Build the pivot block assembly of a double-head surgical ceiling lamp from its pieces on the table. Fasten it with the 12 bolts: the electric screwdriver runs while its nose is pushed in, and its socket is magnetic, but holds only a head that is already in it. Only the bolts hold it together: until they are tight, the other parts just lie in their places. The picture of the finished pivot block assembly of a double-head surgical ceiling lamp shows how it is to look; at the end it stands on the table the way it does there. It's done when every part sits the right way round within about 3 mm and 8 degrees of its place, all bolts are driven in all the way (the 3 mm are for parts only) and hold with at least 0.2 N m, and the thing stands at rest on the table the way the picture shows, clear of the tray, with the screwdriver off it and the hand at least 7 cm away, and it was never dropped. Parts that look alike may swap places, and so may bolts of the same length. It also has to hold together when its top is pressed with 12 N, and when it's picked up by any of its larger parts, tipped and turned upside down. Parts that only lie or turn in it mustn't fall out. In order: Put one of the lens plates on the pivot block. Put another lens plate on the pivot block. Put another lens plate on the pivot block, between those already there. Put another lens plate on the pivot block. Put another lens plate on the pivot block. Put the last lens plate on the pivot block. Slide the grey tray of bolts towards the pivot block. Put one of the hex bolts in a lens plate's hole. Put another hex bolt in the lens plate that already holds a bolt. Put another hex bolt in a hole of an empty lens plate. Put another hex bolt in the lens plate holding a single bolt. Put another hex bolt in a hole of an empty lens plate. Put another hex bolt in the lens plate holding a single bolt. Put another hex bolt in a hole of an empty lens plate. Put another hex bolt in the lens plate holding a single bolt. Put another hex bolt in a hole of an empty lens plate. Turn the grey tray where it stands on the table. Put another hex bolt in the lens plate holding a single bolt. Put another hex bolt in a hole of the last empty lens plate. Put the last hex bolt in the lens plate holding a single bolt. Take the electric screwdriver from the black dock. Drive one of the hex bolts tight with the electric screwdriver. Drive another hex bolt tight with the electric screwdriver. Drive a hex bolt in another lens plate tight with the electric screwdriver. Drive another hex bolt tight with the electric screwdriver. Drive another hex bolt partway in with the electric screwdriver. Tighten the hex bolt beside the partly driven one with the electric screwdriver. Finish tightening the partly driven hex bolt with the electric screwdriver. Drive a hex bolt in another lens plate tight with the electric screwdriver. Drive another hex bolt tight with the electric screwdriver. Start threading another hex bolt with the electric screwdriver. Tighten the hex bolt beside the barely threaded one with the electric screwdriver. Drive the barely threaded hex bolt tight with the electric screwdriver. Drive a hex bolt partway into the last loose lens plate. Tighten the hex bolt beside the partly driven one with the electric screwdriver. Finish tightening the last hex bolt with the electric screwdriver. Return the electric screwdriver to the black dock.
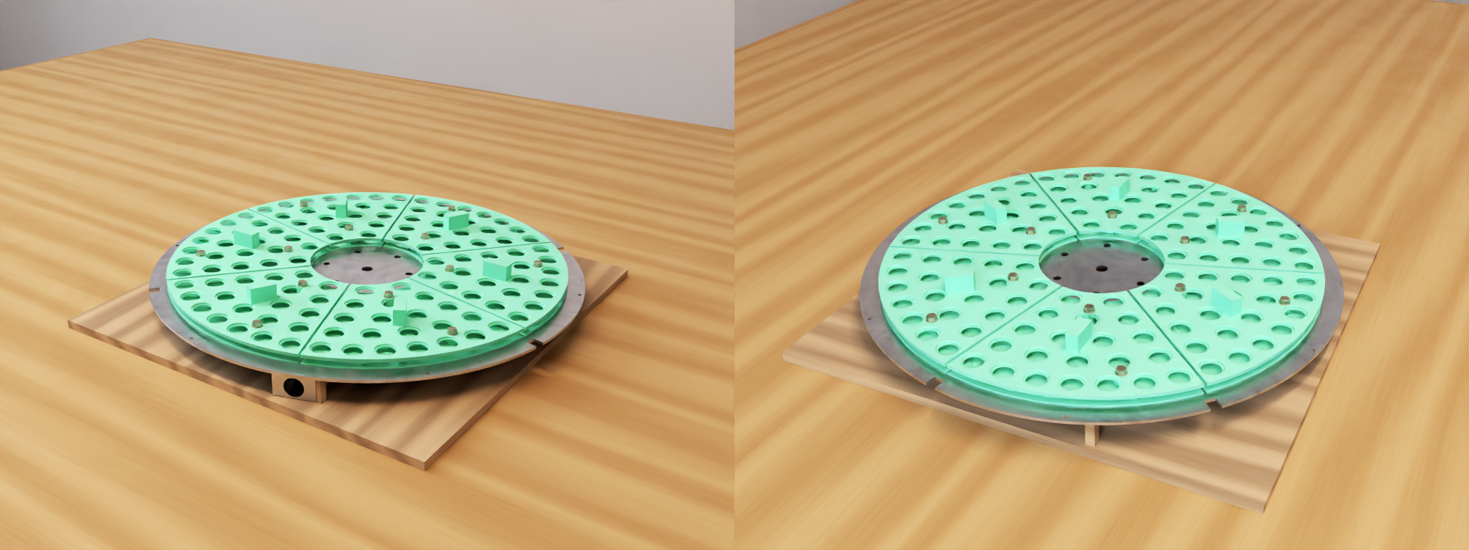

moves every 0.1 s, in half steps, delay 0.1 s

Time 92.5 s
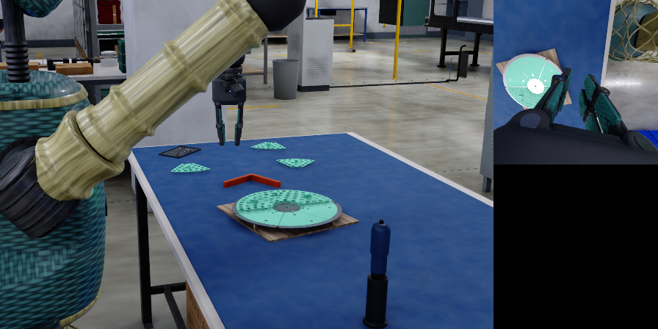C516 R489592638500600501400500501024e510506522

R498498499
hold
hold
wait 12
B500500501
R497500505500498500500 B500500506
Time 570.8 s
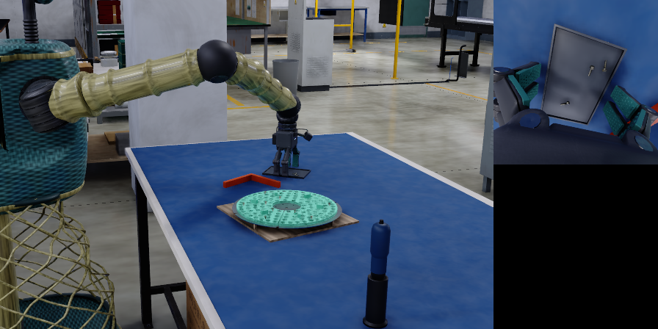C516 R534659788500600500465500406112e478553692

R500488500
R500480500
R500474500
R504466500
R509458496
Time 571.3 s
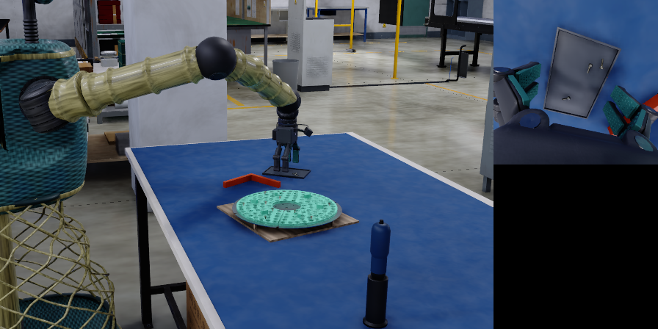C516 R534654788500600500465500406112e477550692

R515452495e494486490
R516454493
R516464493
R512472495
R508480498
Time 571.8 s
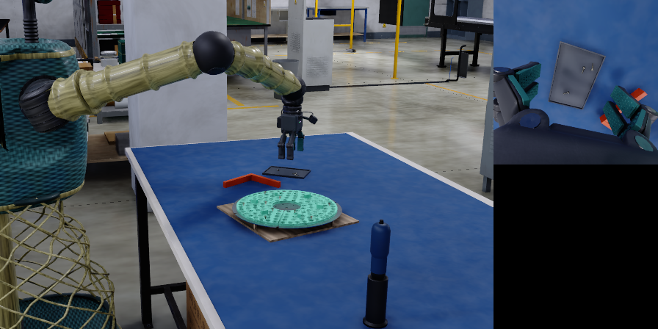C516 R538643786500600500465500406112e476547690

R505488499
hold
hold
hold
R499498502
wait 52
R500500500500506500500
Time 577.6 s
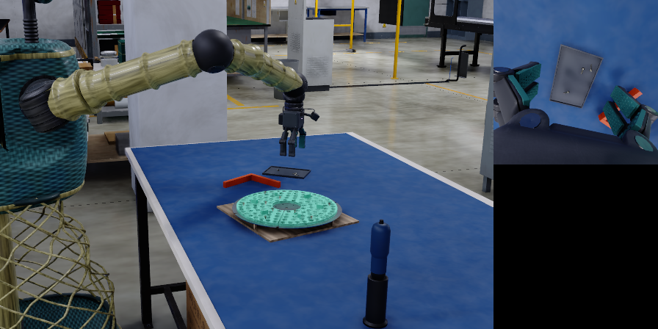C516 R539641786500600500465500406112e476546690

R498500499500512500500
R498500496500520500500
R496500495500528500496e496496495
R491500495500538500500
R490500494500546500494
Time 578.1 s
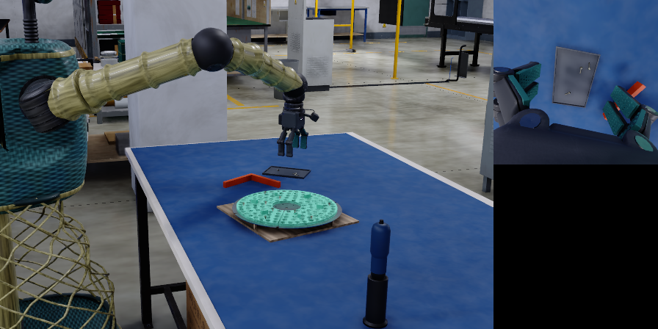C516 R538642785500600500449500414107e475545690

R490498494500554500500e494482499
R488500493500560500500
R487502495500562500497e493482500
R484502495500562500494
R485500498500562500500
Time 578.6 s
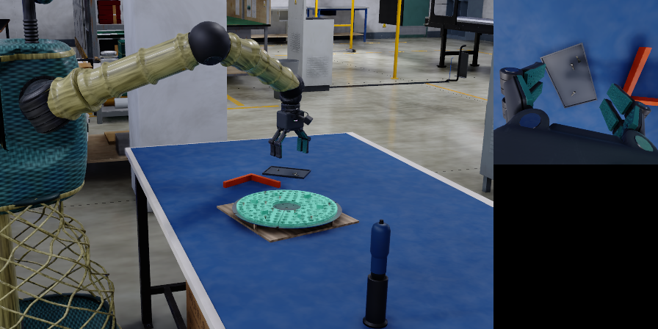C516 R535642783500600501412500453099e473539690

R485500498498562499500e492478507
R484500500500564500500
R483500502499564502494
R485500503499562502500e493476517
R483500506497560501500
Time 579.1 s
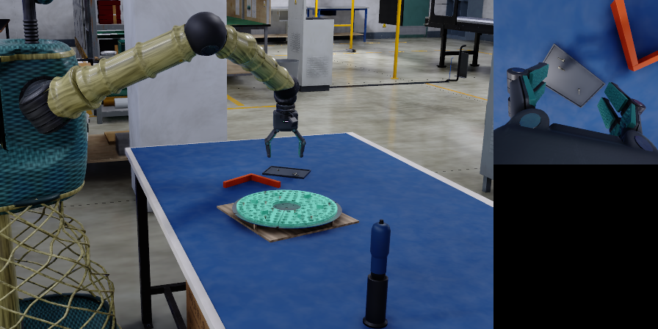C516 R531642783500600500401500511093e470533693

R484500504495562501500e492478526
R485500510494562503495
R489498512493560505500
R489498512489560507500
R489498512487560511497e502496545
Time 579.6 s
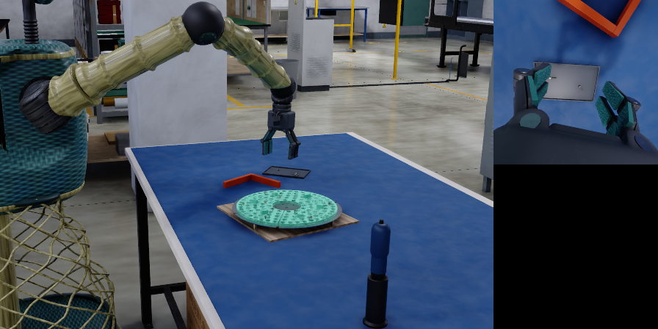C516 R527642785496600496423499564088e469527703

R493498512488560514494
R496500511490560517500
R496498514492560518500
R496498514494560518500e510516519
R497498512496558519495
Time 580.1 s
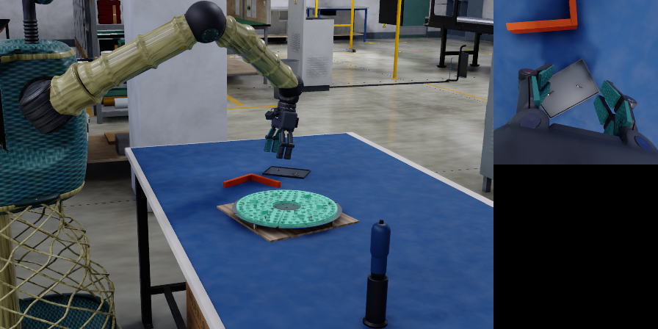C516 R526642789478597493470499595082e470529712

R500500512498558520500
R502498513500560521500e511522493
R503498511502560520497
R503498506505558519494
R503500506506558517500
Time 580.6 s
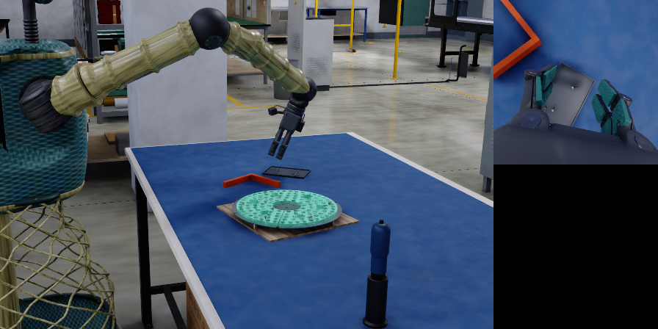C516 R526642792461591511525500597071e473534710

R505498507509560517500e503514451
R504498505512560516500
R504500500514560515495
R504498500515558513500
R502498501519556515500
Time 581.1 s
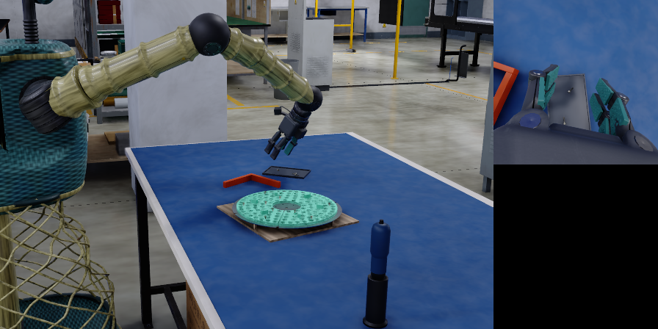C516 R527642793461582542573500568066e472536695

R501500498523548516497
R503502495530540515489e498546404
R501502494538532515500
R498504492542524515492
R497508494544516516500
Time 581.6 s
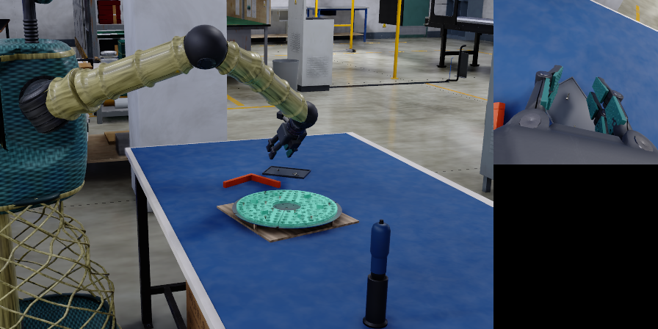C516 R528642792472562573594500535050e472549672

R499510495543508513500
R497512494538502510497
R499514495532500509500
R498516496525500505500
R497516498517500503500
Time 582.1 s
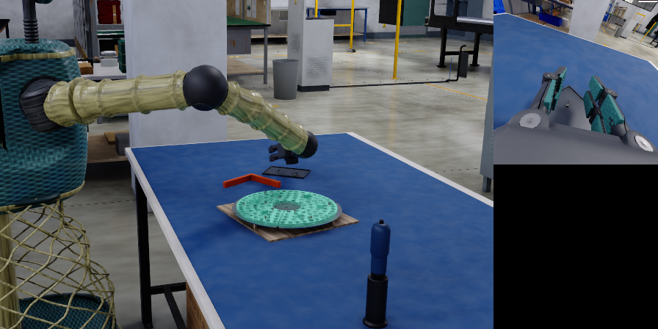C516 R528645790471531590595501530042e472571660

R498514499
R500512500e500520496
R499512502
R500510500
R499504502
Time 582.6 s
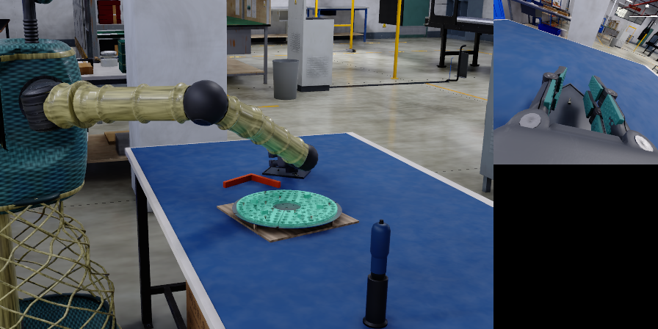C516 R528649790471526592595500530042e473576659

R497502501
hold
hold
R499500502
hold
hold
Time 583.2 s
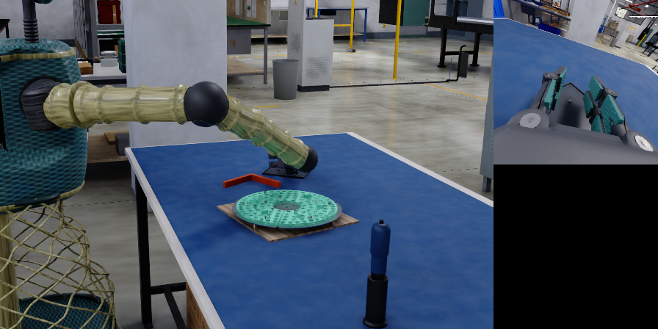C516 R528650790471526592595500530042e473577659

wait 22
R500500500500500500468
hold
R500502500
R500504500
R500506500
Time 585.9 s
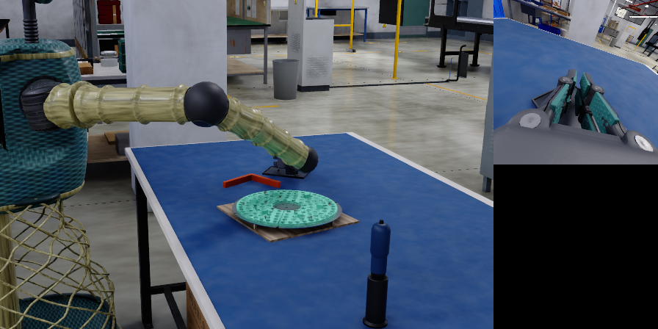C516 R528650790471526592595500530010e473577660

R497506501
R497506501
R498506499
R500506500
R499506502
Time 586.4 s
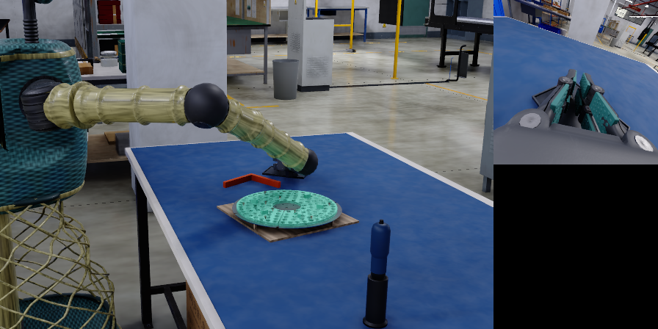C516 R528652790471526592595500530010e473578660

R499506502
R500506500
R500504500
R499504502
R499500502
hold
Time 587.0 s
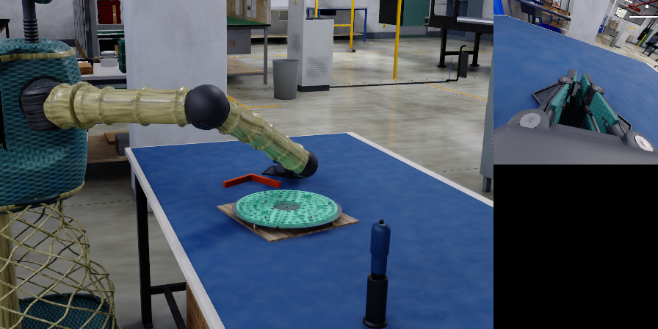C516 R528653790471526592595500530010e473579660

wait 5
R499500502500500500495
R499500502500502500495
R499500502500502500495
R500496500
hold
hold
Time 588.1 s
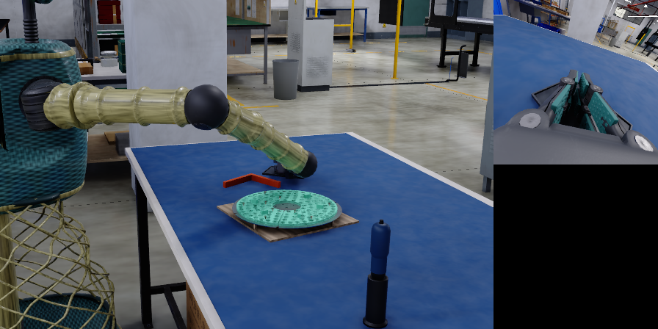C516 R528653790472526592596500529006e473578660

R499496502
R499490502
R499486502
R498480499
R498478499
